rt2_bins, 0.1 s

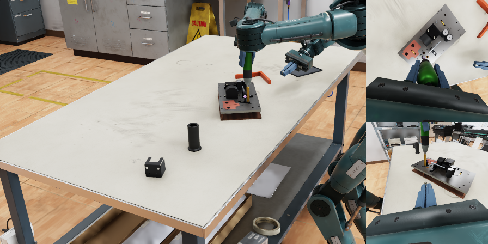R 406 -126 102, 31 89 -32, 94 -25 22, 2. L 479 86 205, 22 -12 -97, -44 -90 1, 34. Base. Camera -280 1661 776, 51 -75 -42, -84 -53 -7

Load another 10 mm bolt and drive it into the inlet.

0 126 141 130 143 138 125 255 128 128 128 128 128 128 255 128 128 128
